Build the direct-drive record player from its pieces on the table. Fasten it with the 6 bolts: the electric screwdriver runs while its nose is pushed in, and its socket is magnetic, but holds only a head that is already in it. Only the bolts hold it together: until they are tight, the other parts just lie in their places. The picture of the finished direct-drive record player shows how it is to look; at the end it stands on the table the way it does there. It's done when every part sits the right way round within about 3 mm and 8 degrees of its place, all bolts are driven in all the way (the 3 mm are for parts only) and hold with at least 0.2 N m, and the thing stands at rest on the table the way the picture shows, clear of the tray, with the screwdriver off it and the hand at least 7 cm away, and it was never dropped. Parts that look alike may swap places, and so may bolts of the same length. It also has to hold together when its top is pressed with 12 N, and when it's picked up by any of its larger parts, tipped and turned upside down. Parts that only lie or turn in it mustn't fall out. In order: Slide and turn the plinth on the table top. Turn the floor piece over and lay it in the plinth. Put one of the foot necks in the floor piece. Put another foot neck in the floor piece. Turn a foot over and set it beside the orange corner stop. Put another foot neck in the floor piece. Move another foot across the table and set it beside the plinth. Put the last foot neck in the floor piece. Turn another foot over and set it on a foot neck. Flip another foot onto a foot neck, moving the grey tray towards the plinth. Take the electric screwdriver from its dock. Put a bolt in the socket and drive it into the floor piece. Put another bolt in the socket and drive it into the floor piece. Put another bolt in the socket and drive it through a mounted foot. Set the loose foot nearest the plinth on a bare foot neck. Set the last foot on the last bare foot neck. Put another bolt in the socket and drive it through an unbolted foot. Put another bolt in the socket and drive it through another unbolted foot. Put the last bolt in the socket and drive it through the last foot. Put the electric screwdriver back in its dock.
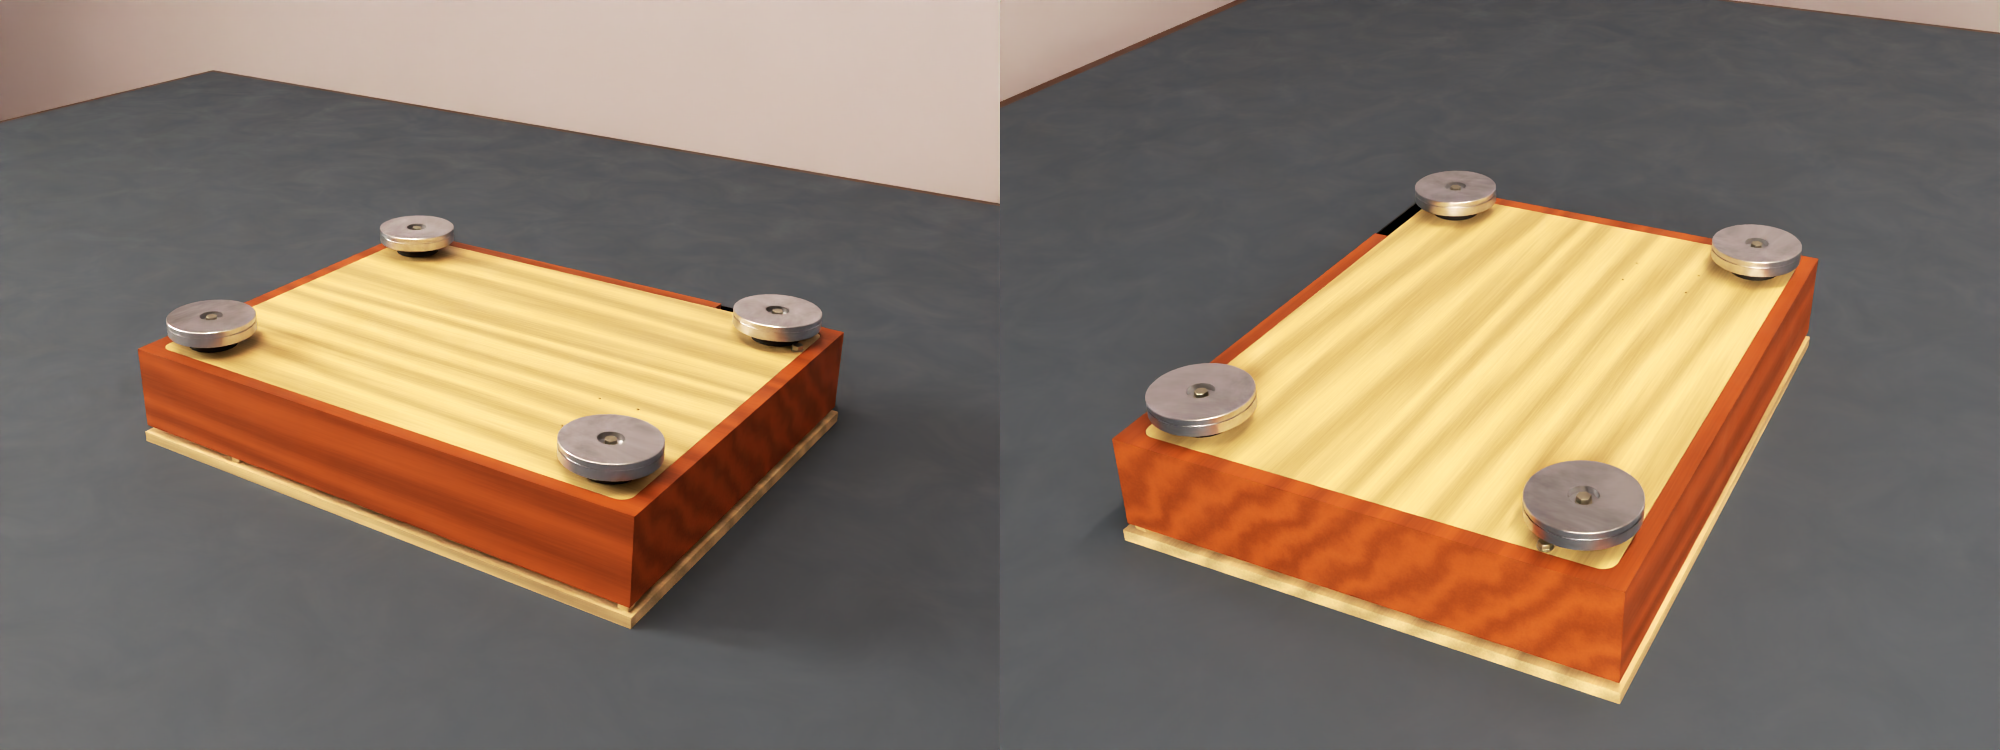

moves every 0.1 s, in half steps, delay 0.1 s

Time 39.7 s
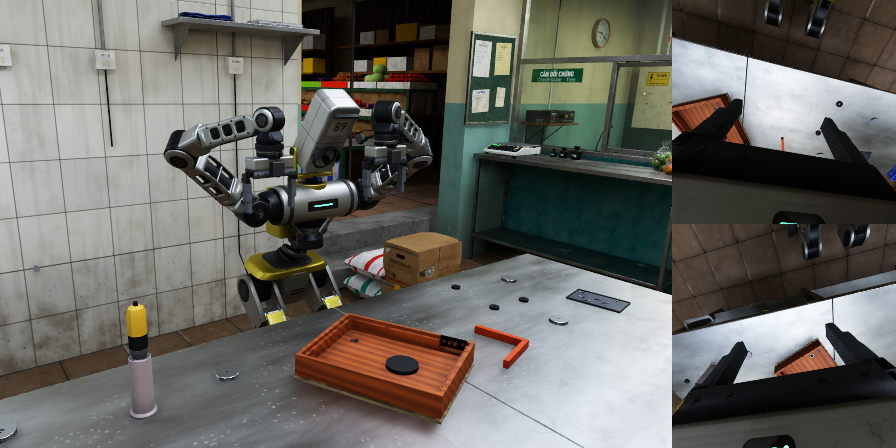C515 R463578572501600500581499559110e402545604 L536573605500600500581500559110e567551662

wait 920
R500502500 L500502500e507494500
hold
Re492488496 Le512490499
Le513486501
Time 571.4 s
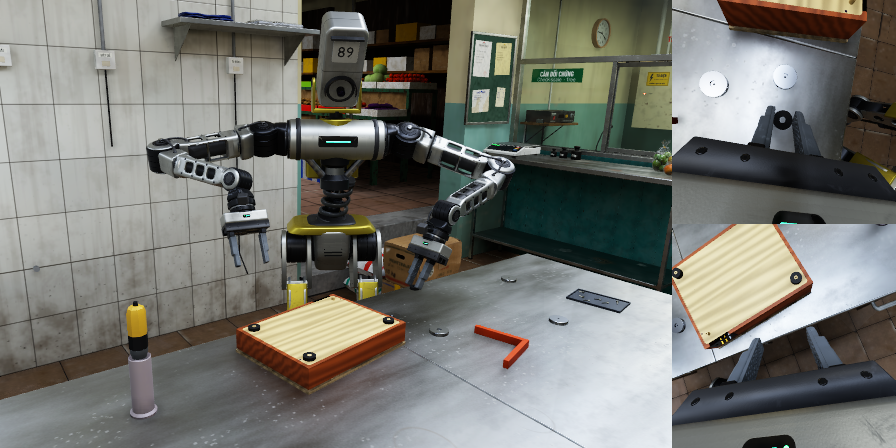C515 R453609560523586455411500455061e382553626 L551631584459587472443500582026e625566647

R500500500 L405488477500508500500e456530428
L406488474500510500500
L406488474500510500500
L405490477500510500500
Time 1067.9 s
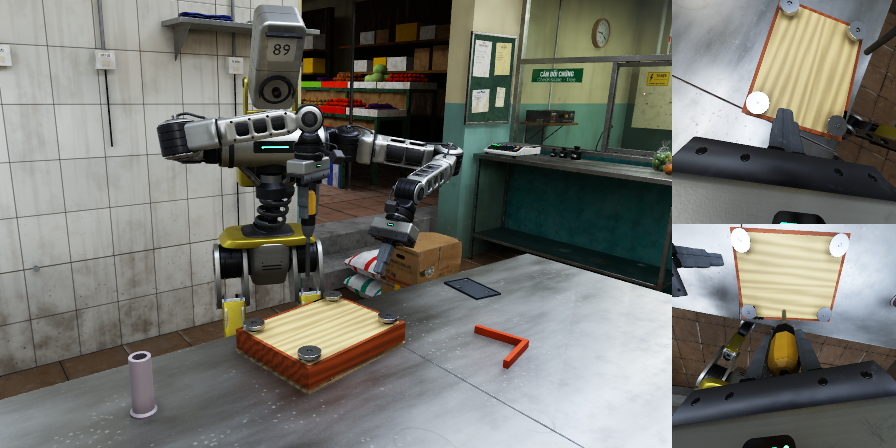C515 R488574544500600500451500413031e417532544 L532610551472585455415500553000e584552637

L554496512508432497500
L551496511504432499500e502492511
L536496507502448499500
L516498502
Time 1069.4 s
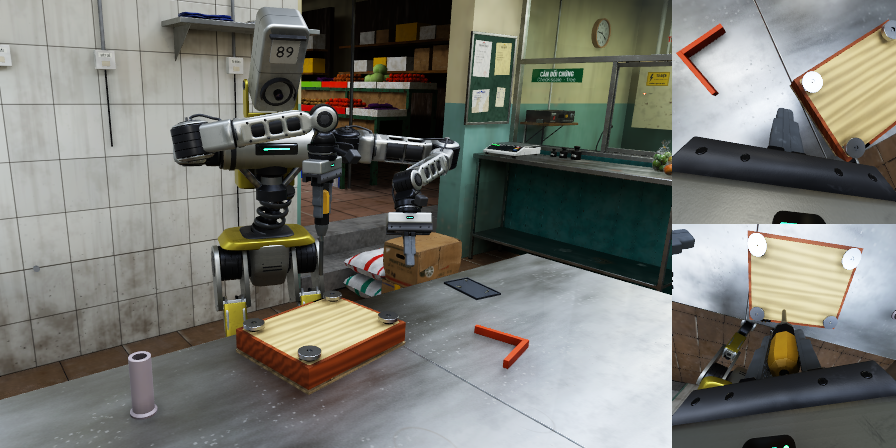C515 R502575550500600501464501407031e431533543 L555609567504587450400500494000e585550658

R535498520498490501500 L528500541500488500500 B500500566
R526498517499492498500 L517500529500492500500 B500500568
R514498510 L508500516500496500500 B500500566
R501498502 L501500504 B500500560
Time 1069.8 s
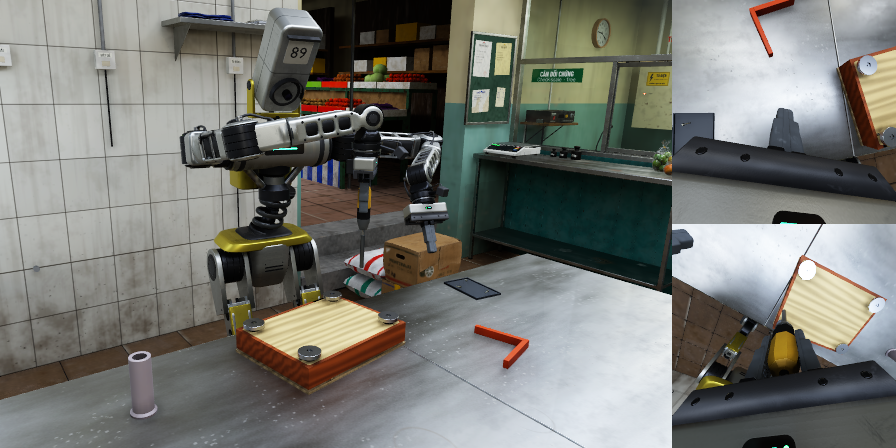C515 R525575566500600500490500401031e458532544 L572609596517586453405500467000e576548692

R491498494500502500500 L495500489500502500500 B500500550
R482498483500506500500 L489500473500506500500 B500500536
R474498472502510499500 L485500457500510500500 B500500520
R468498466503512501500 L483498446500512500500
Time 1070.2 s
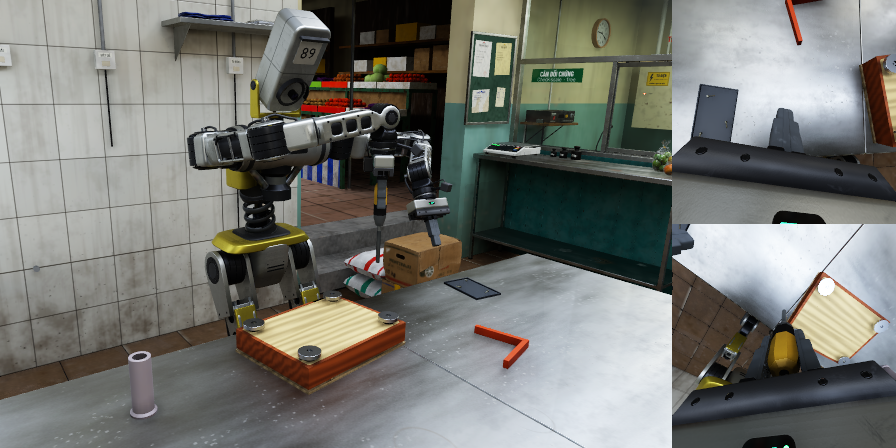C515 R531574571500600500497500400031e466533542 L575609605520586454408500460000e572550701

R469498468501512502500 L483498449500512500500
R477498477500510500500 L486500466502508499500
R488498489 L493500483500504500500
R495498496 L497500492500502500500
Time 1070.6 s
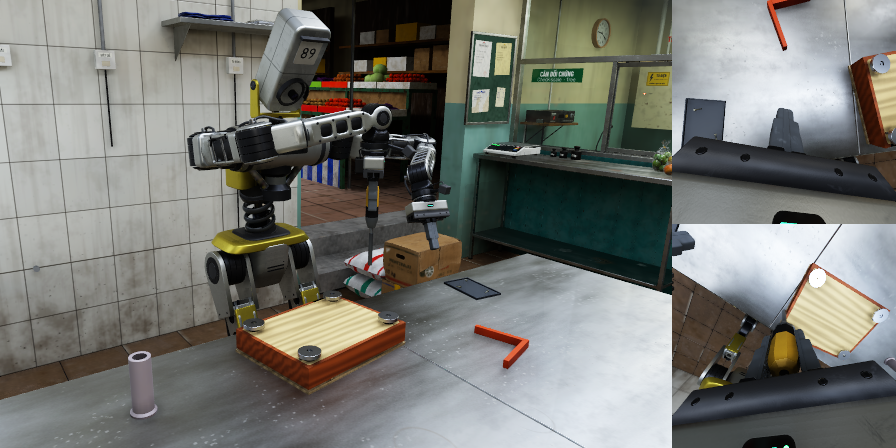C515 R525574566500600501490501400031e460533538 L572609597517587453406500466000e575551693

hold
hold
hold
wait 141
L504502502501494502500
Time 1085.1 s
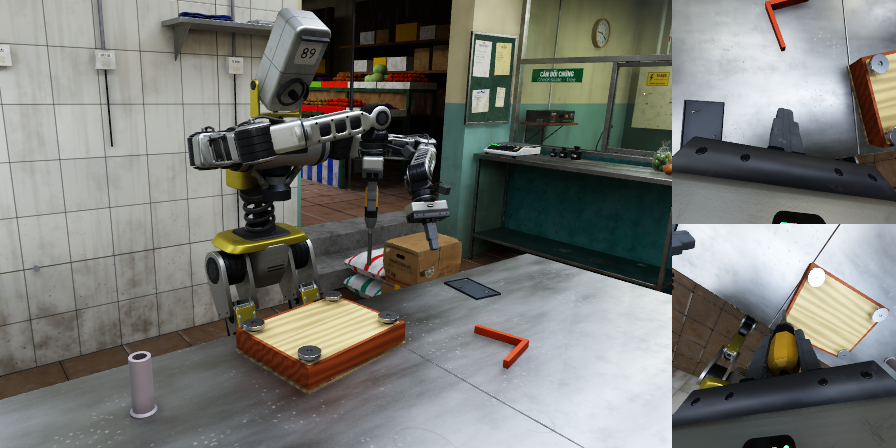C515 R525574566500600501490501400031e460533538 L572609597517587453406501467000e576552693

L523516513507472503500
L543528524512450507514
L551532529514438510507
L553530532514434510494
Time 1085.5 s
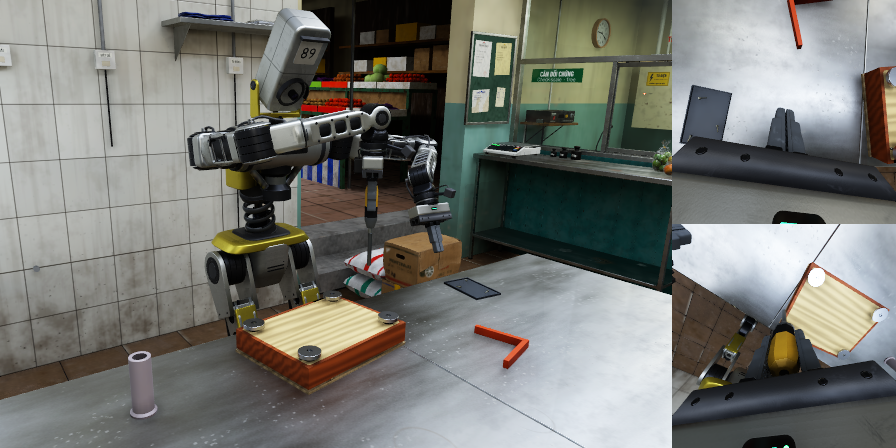C515 R525574566500600501490501400031e460533538 L578613600525590464417500444009e576553690

L550532531512434511500
L548534528509434513504
L548532528507434514500
L548528528507434514500e504504478
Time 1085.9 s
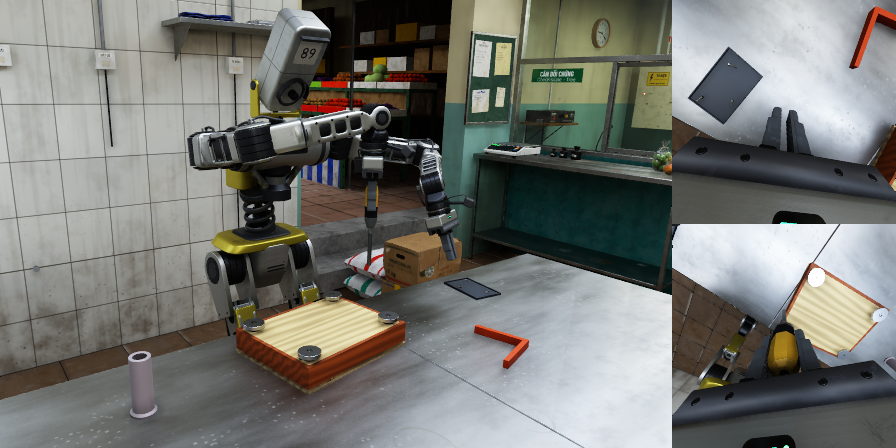C515 R525574566500600501490501400031e460533538 L589620606528595485455500411010e577556685

L548530528506434516500
L547532526502434518504
L544534526500434517500
L546532525498434516500
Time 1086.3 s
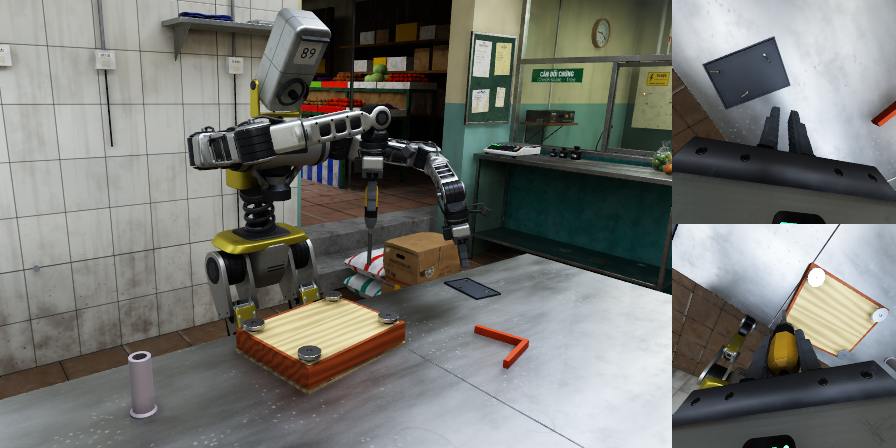C515 R525574566500600501490501400031e460533538 L600627613519598501504500400014e578558681

L550534527496436515500
L553538529494436516504
L551542526491434516500
L544546519491440511500
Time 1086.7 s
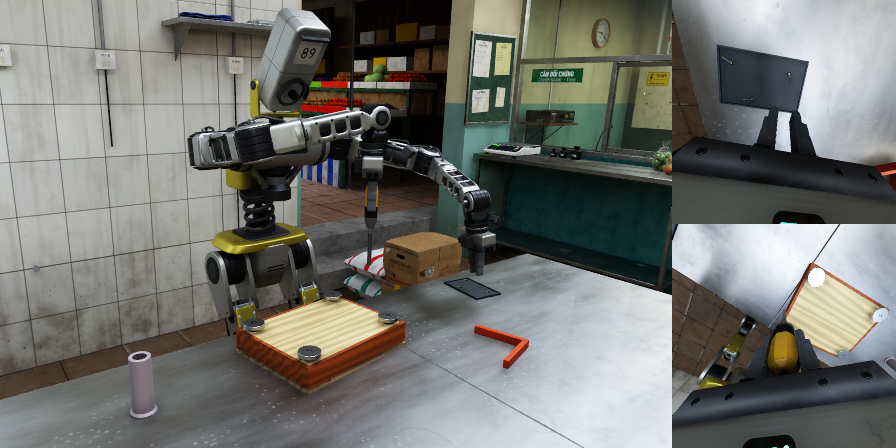C515 R525574566500600501490501400031e460533538 L611635618505600504552501414018e577562678

L531546513494462506500
L517542508497482502500
L507524503
hold
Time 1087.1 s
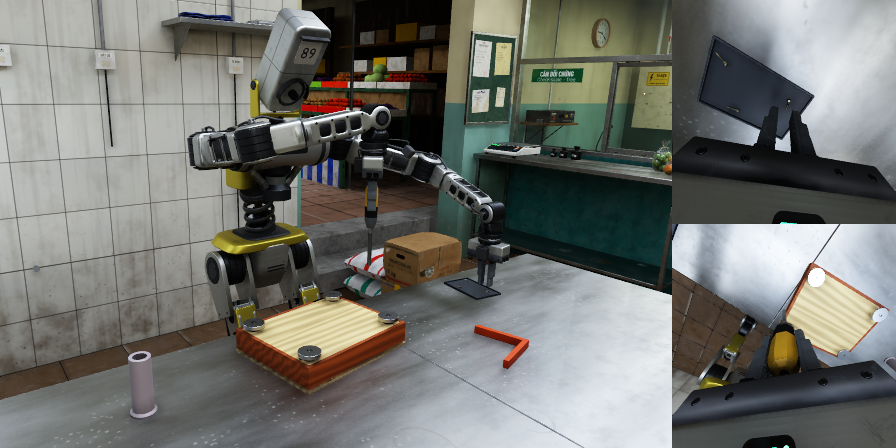C515 R525574566500600501490501400031e460533538 L617645621500600500572500430018e576566675

L501500502
hold
hold
hold
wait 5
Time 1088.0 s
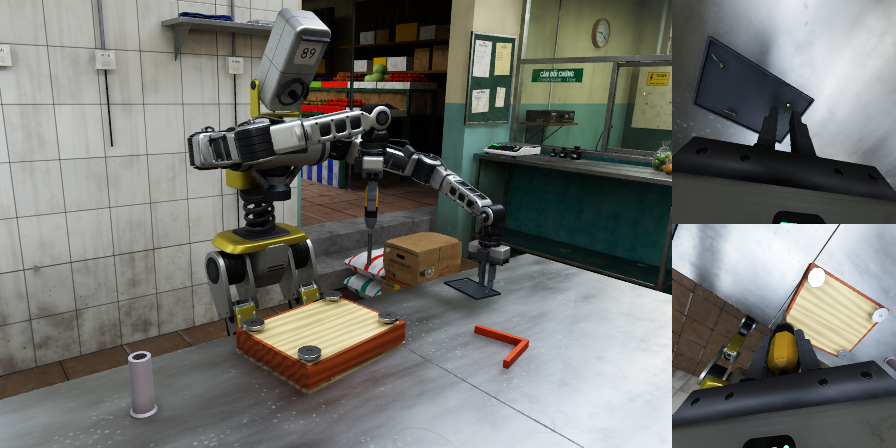C515 R525574566500600501490501400031e460533538 L617645621500600500572500430018e576565676

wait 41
L499504498500500500495
L501516497500502500500
L502524496500504500500
L502522496
